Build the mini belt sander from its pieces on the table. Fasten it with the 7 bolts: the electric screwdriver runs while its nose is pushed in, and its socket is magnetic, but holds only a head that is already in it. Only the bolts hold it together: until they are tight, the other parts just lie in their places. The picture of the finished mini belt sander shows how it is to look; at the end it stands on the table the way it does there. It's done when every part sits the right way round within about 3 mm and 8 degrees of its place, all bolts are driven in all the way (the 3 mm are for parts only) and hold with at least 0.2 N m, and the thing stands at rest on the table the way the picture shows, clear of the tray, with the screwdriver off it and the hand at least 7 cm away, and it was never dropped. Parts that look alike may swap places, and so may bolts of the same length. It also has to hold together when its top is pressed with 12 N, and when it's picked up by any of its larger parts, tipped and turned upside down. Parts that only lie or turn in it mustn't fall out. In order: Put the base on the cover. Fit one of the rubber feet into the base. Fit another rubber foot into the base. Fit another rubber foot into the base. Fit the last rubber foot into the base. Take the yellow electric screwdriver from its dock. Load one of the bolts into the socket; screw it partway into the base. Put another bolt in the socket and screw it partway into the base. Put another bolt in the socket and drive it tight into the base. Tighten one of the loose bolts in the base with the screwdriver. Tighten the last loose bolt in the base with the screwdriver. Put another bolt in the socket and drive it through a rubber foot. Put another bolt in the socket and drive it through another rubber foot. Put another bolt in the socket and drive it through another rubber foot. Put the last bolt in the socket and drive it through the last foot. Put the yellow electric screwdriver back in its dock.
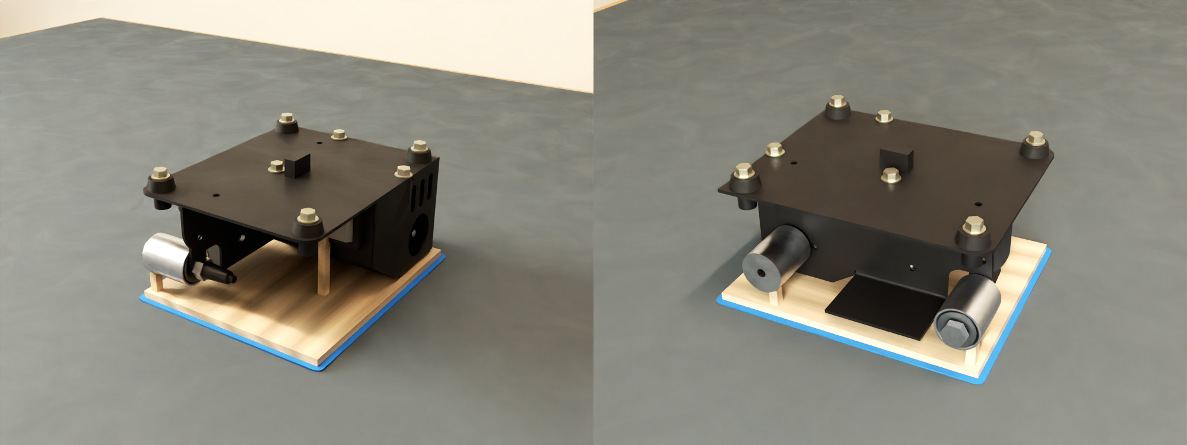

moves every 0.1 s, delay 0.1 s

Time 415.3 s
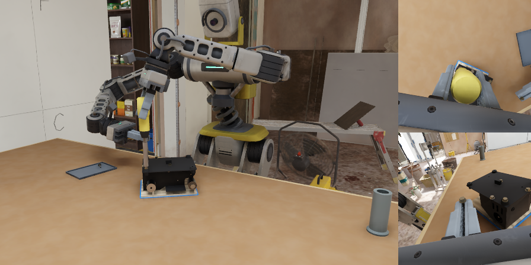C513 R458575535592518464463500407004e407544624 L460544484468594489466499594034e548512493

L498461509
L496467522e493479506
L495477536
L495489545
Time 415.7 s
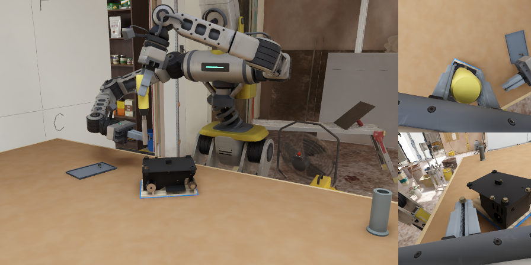C513 R458575535592518464463500407004e407544624 L459530491467594489466500594034e545503495

L495497549
L494499549
L494499549
L495500548e484492510
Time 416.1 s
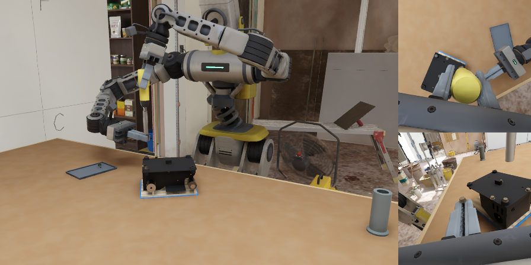C513 R458574535592518464463500407004e407544624 L457528512467594488466500594034e540501498

L496500545
L496501538
L496503530
L498507518
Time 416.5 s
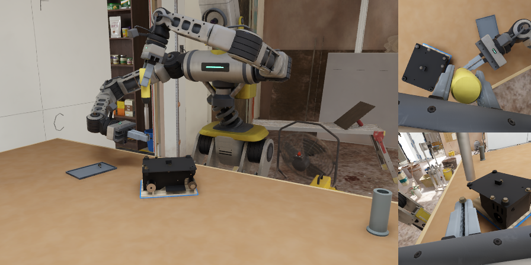C513 R458574535592518464463500407004e407544624 L455529531468594488466500594034e533498502

L499508508
L500505503
hold
hold
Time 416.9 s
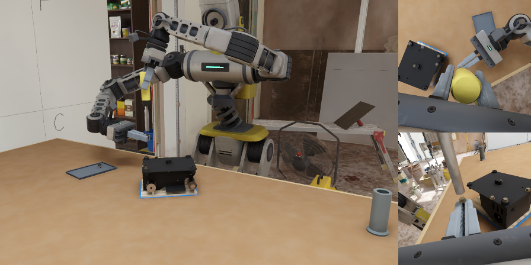C513 R458574535592518464463500407004e407544624 L454531534468594489466500594034e531499504

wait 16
L500500500
L500503500
L500506500
L500507500
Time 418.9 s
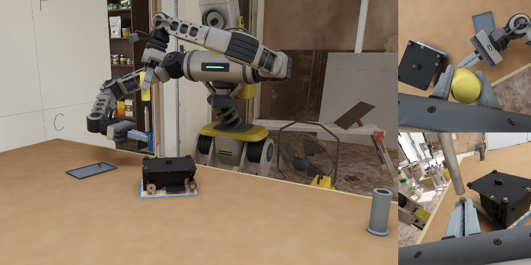C513 R458574535592518464463500407004e407544624 L454532534468594489466500594034e531499504

L500506500
L500506500
L501507500
L501507500
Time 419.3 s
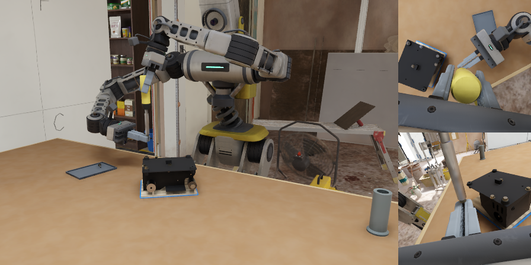C513 R458575535591518464463500407004e407544624 L454535534467594489466500594034e531501503

L500507500
hold
hold
R500497500 L501501500
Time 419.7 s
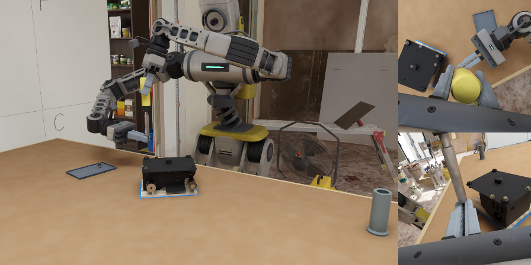C513 R458575535591519464463500407003e407544624 L454536534467594489466500594034e531502503

L501500500
hold
L500501500
hold
hold
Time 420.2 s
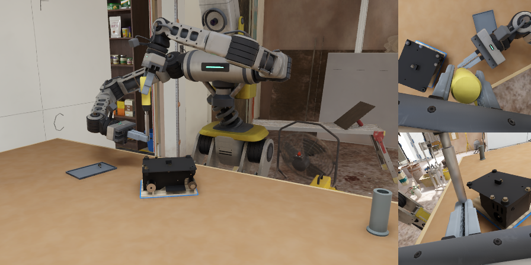C513 R458575535591518464463500407004e407544624 L454535534467594489466500594034e531501503

hold
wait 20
R500499500500499500516
hold
hold
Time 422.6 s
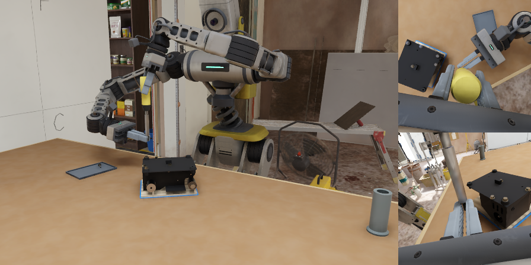C513 R458574535592518464464500407019e407544624 L454536534467594489466500594034e531501503

hold
R499501501501501500500
R492499503504501500500
R484497506509502500500 L502499500
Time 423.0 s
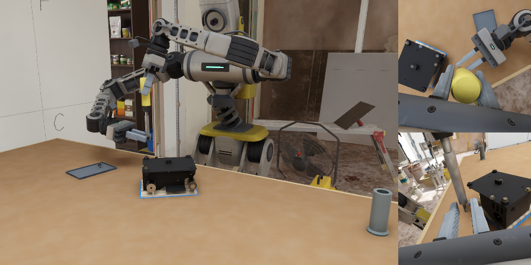C513 R457574535592519464463501407020e407543624 L454536534468594489466500594034e531502503

R480498507520505500500 L510499496
R481501507531507499500 L520499490
R483503505537510499500 L531499484
R483504504539513500500e495480502 L539500481e538502481
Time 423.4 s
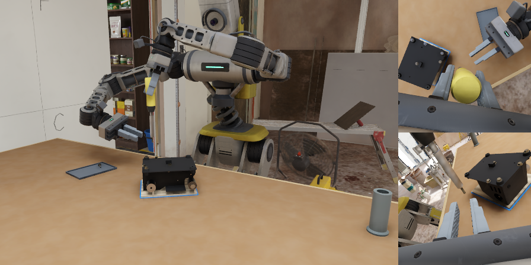C513 R449574538589530466456533416020e405538626 L460536531467594488466500594034e535502500

R484505505538515500500 L544500480
R485505505538517500500 L545500479
R486506504537519500500 L542502479
R486506503536521501500 L537503481
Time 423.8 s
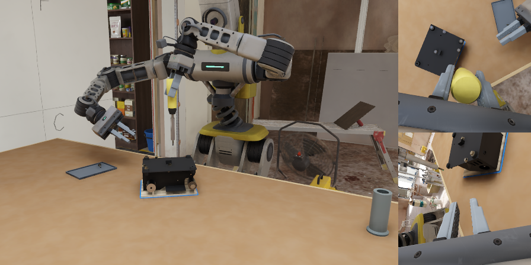C513 R442576540581549469442571460020e403531627 L479536522467594489466500594034e554504492

R486506502535523501500 L527507486
R486505502534524501500 L517510492
R486506503532525502500 L508511496
R486506503531527503500 L502508498
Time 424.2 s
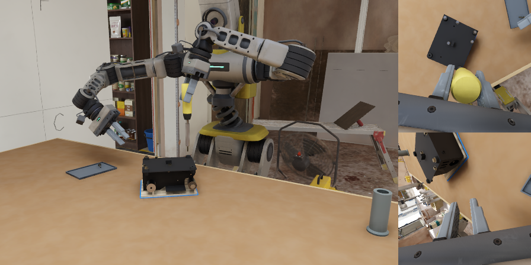C513 R436579541570566473438575522020e402526627 L490540517467594489466500594034e568508490

R486506503530529503500 L500504500
R487506503529530503500
R487506503527531504500e499489495
R487506503526532505500
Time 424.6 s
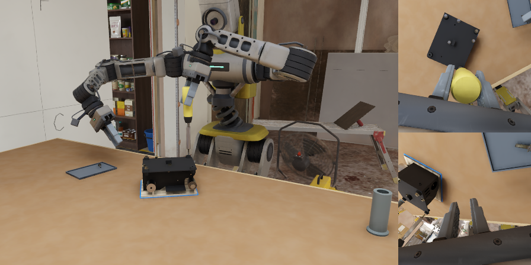C513 R430582543555580478457550575020e402523626 L490542517468594489466500594034e569510489

R486506503524534506500
R486507504522535506500 L500500500
R486507503520535507500
R486507503519536507500
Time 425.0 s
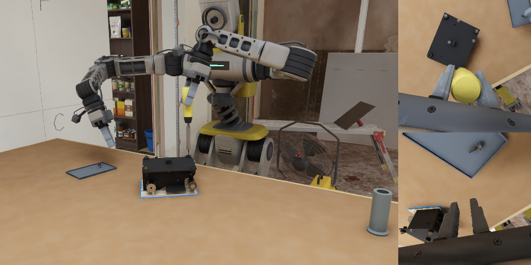C513 R423584544538591484500517599020e401519624 L490542517468594489466500594034e569509489

R485507503517537508500
R485509503515538509500
R485510503513538510500e500495491
R485511503511538510500
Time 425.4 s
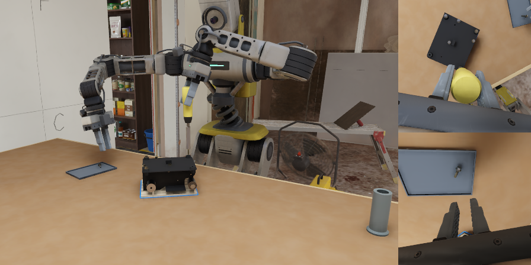C513 R417588546519598492553496585020e401518620 L490542517467594489466500594034e569509489

R487514503508537510500
R490517503507533510500
R493517502504522507500e500502489
R497518501502511504500
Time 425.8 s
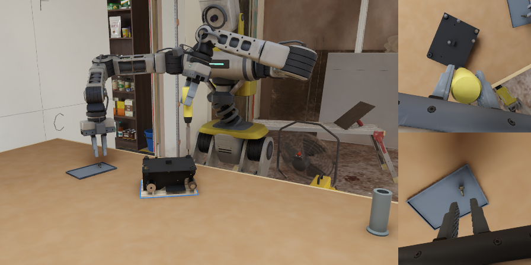C513 R412595547502600499588499548020e401518616 L490542517468594489466500594034e569509489

R499514500
R500510500500501500500
R500507501
hold
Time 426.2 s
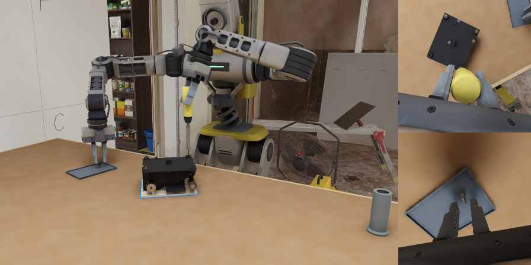C513 R411600547500600500591500542020e402519613 L490542517467594489466500594034e568510489

R500500500
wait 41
R500504500 L500500500
R500509500 L500501500
R500510500
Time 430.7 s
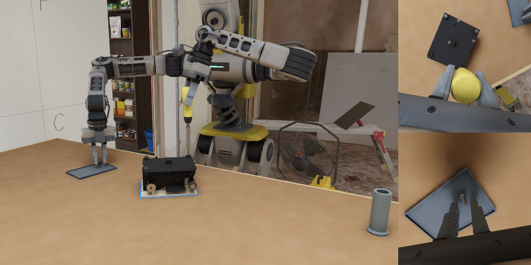C513 R411601547500600500591500542020e402519613 L490542517467594489466500594034e568510489

R500508500499500500490 L501501501
R499504501 L501502501
R498502503 L500503500
R499501503 L500503500
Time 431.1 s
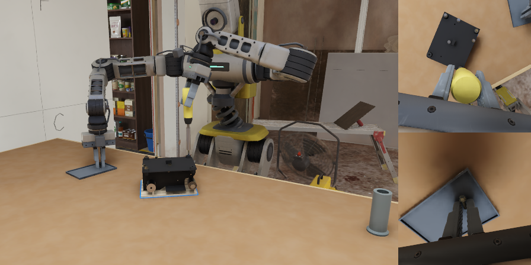C513 R411605547500600499591500542009e402521613 L490543517467594489466500594034e569510489

hold
hold
R500501500501500499491
hold
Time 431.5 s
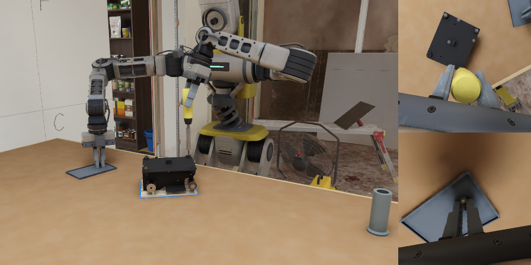C513 R411605548500600499591501542009e402521614 L490543517467594489466500594034e569511489

R500501500500500500500
hold
hold
hold
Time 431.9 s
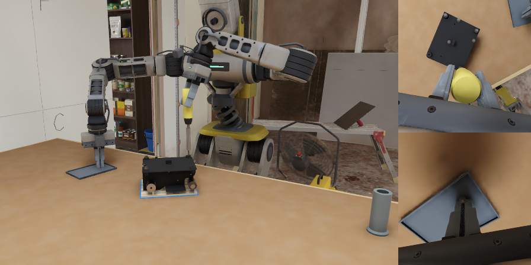C513 R411605548500600499591500542004e402521613 L490543517467594488466500594034e569511489

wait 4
L500500500
L500497500
hold
hold
L500501500
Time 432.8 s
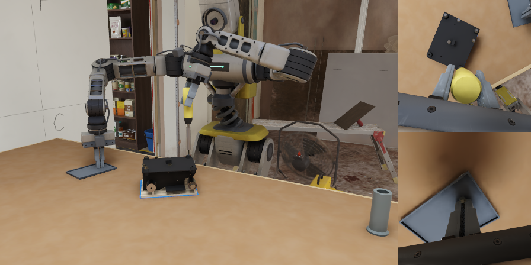C513 R411605548500600500591500542004e402521613 L490543517467594489466500594034e569510489

L500503500
L500503500
hold
hold
hold
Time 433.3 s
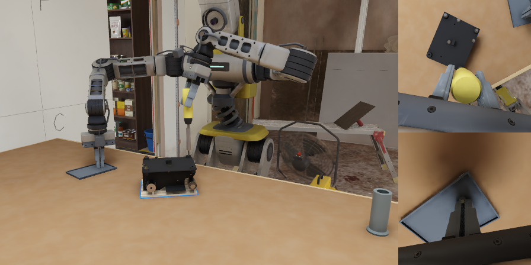C513 R411605548500600499591500542004e402521613 L490543517467594488466500594034e569511489

hold
L500501500
L500499500
L500498500
hold
L499500500
L499502499
L500503500
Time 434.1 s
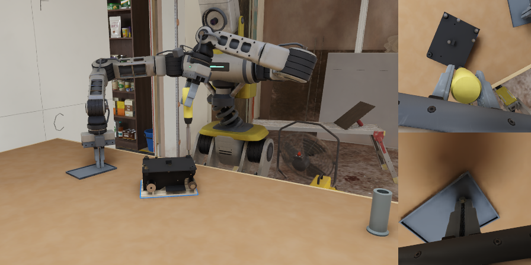C513 R411605548500600500591500542004e402521613 L490543517467594489466500594034e569511489

hold
hold
hold
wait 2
L500501499
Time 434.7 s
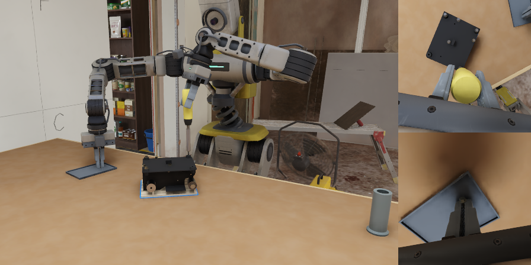C513 R411605548500600500591500542004e402521613 L490544517467594489466500594034e569511489

L500503499
L501504500
L501503500
L500503500
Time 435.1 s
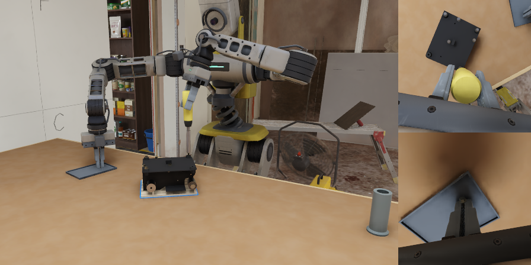C513 R411605548500600500591500542004e402521613 L490545517467594489466500594034e569512489

L500503500
hold
hold
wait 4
L500499500
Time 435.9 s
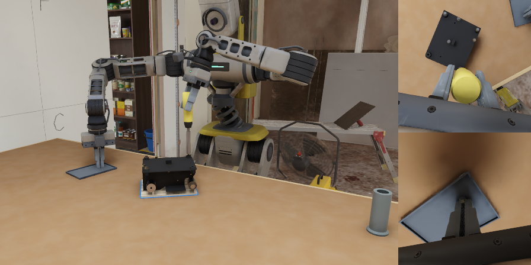C513 R411605548500600499591500542004e402521613 L490546517467594489466500594034e569512489

L500497500
hold
L500499500
L500502500
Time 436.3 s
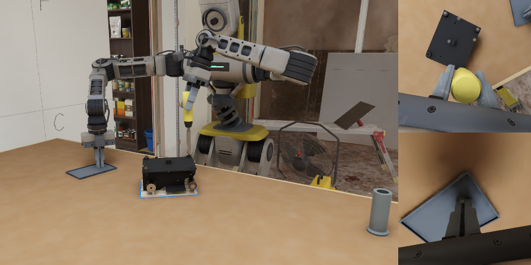C513 R411605548500600500591500542004e402521613 L490546517468594489466500594034e569512489

L500503500
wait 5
L500501500
L500499500
L500498500
L500499500
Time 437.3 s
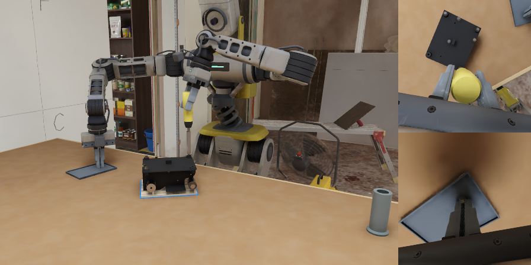C513 R411605548500600500591500542004e402521613 L490546517467594489466500594034e569512489

L500500500
L500502500
L500502500
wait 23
L499501500
L499498500
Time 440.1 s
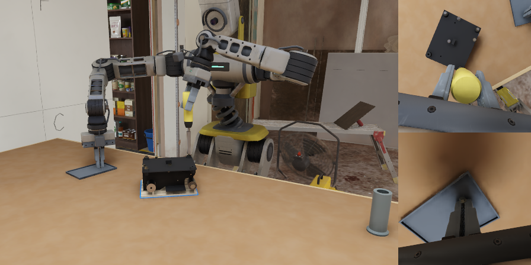C513 R411605548500600499591500542004e402521613 L490546517467594489466500594034e569512489

hold
L499499500
L500502500
L500503499
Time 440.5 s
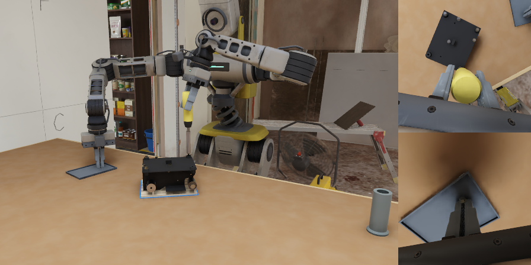C513 R411605548500600500591500542004e402521613 L490546517468594489466500594034e569512489

L500502499
hold
hold
L500502500
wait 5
R500498500 L500503500
R500491500 L500504500
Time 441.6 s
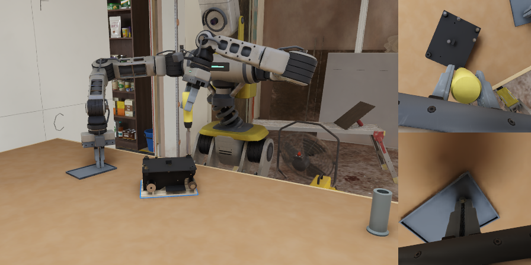C513 R411605548500600500591500542004e402521613 L490546517467594489466500594034e569513489

R500483499499498500500 L501505500
R504477498498491498500 L501506500
R508476497496482495500 L500507500
R513480496493472492500
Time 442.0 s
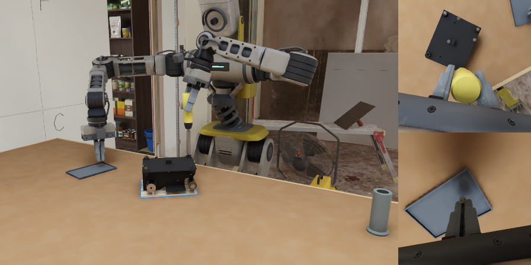C513 R412597547503600497586499551004e401519616 L490547517467594488466500594034e569513489

R516484495490465491500
R517489495487462492500
R516491495485462493500e500499512 L500506499
R516492494483463494500 Le502499500
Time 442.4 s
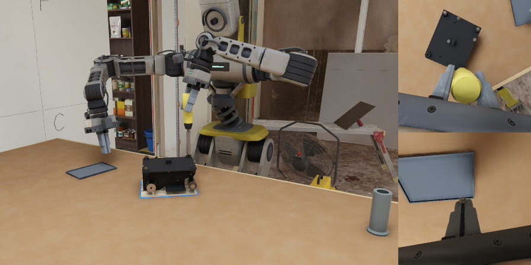C513 R419590545519597486549503587004e401518621 L490547517467594488466500594034e569513489

R516493494482463496500
R516494495481463497500
R515494495479464498500 L500506500
R514494496477466498500
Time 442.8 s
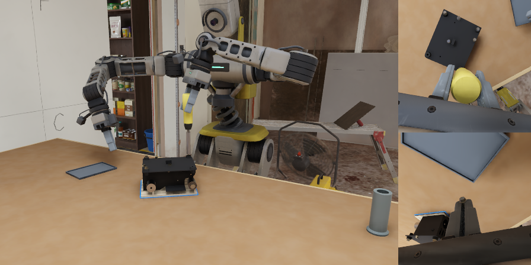C513 R426587543536590475497528596004e402519626 L490547517467594489466500594034e570512489

R514495496476467499500
R514495496474468501500
R514495496473469502500 L500506500
R514495496471470503500
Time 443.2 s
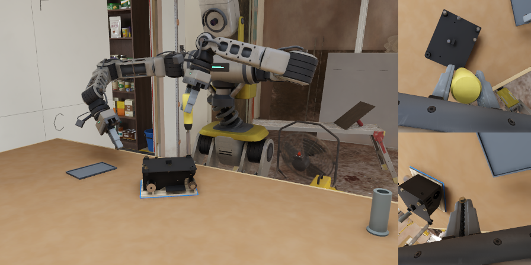C513 R432585541551579465455559567004e402522630 L490548517467594488466500594034e570512489

R514495495470471504500
R514495495469473505500
R514494496467474505500 L500506500
R515494496466476506500
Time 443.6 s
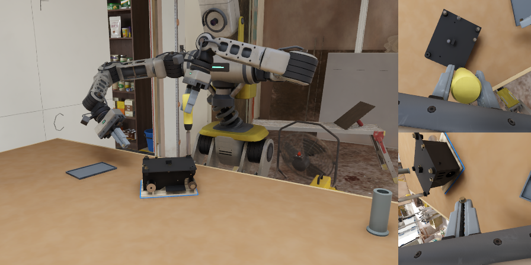C513 R439582539563564456433574510004e403525632 L490548517467594488466500594034e570513489

R515494495466478507500e501506502 L500506500
R515493496465480508500 L500506499
R515493495463481508500
R517493496463483509500 L500506500
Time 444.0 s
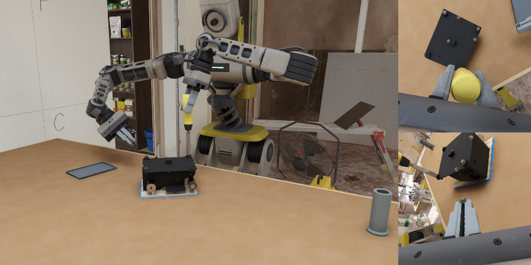C513 R445579538573546449432555453004e404529633 L490548517467594489466500594034e570513489

R518492495463486509500 L500506500
R518492495466488509500 L500506500
R517493496472491507500
R515494497482495504500
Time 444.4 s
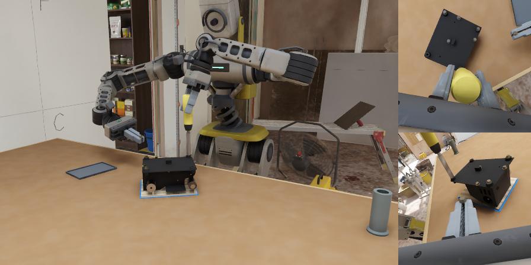C513 R453576536578528445440512421004e405535634 L490548517467594488466500594034e570513489

R512496497491498502500 L500506500
R507498498496499501500
hold
hold
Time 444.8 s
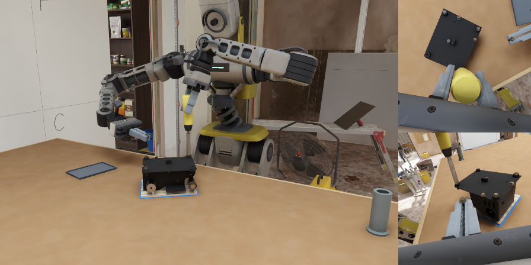C513 R457574535580523444442500418004e406538633 L490548517467594488466500594034e570513489

hold
hold
hold
hold
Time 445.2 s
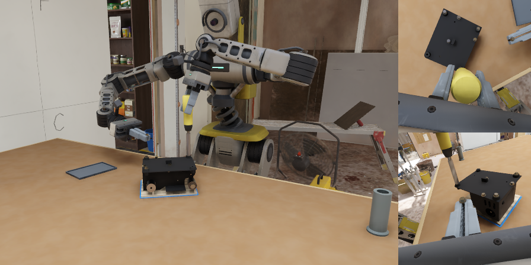C513 R457574535580523444442500418004e406538633 L490549517467594488466500594034e570513489

hold
hold
hold
hold
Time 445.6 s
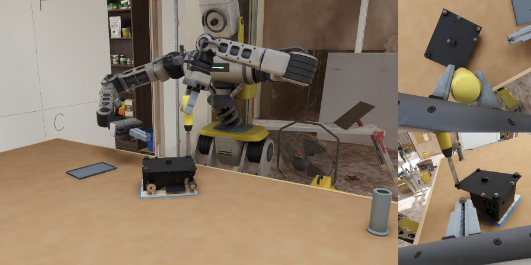C513 R457574535580523444442500418004e406538633 L490549517467594488466500594034e570513489

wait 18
L500501500
L500495500
L498491498
L496486494
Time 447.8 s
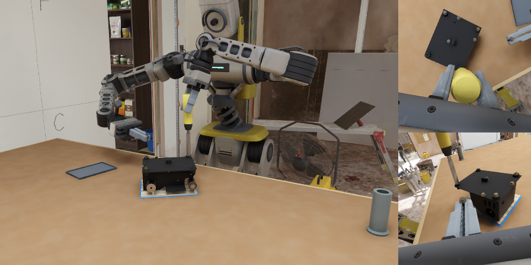C513 R457574535580523444442500418004e406538633 L490548517467594488466500594034e569512489

L490484485
L484490477
L479495471
L476499468
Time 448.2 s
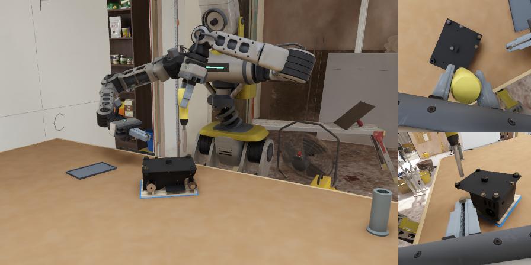C513 R457574535580523444442500418004e406538633 L486543511468594489466500594034e567511490

L479504472
L484508478
L492510488
L498510496
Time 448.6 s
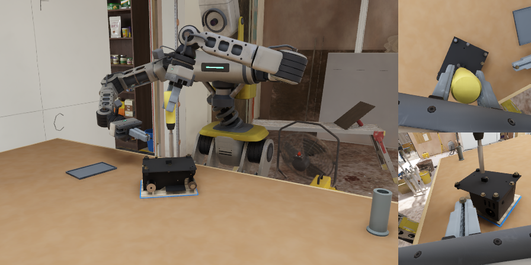C513 R457574535580523444442500418004e406538633 L477544499468594489466500594034e562512490

L500506500
hold
hold
hold
hold
